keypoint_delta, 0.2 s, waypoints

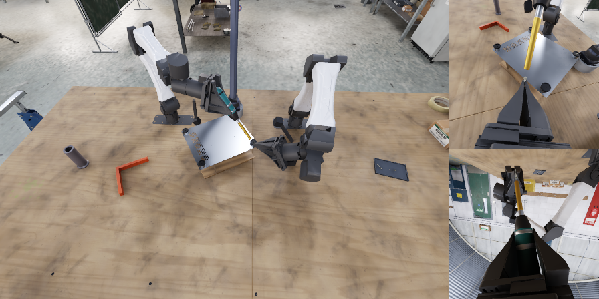R 0 454 525, 95 13 -28, 24 27 93, 33. L 94 564 468, -80 51 31, 43 12 90, 2. Camera 719, -3 78 62, 100 4 0

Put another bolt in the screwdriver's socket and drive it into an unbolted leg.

R500500500502503509498497490 L499500500499500495503501503
